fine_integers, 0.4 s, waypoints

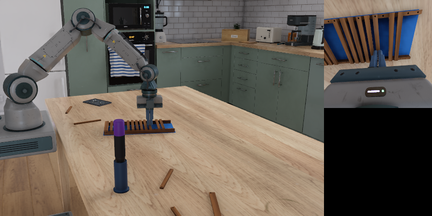R 577 -113 39, 0 0 -100, 96 -28 0, 2. Base. Camera 53 -1487 513, 38 89 -27, 92 -39 0
57718,-11344,3939,-25105,-18878,29,189,0,0,0

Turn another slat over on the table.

55257,-7211,6990,-25197,-18774,17,887,0,1,1
